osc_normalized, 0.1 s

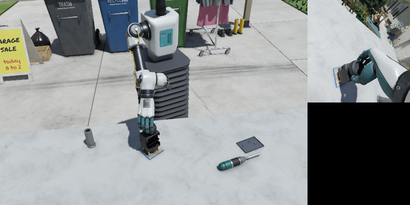R 598 -320 927, 1 -2 -100, 90 -44 2, 56, tips 15 11 124, 21 82 125, 4 83 125, -12 77 121, -28 79 109. Base. Camera 1513 -626 1750, -77 28 -58, 38 92 -6

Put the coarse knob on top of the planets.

[-0.001, -0.003, -0.007, 0.000, 0.000, 0.000, 0.15, 0.000, 0.000, 0.000, 0.000, 0.000, 0.000, 0.000, 0.000, 0.000, 0.000, 0.000, 0.000, 0.000, 0.000, 0.000, 0.000, 0.000, 0.000]
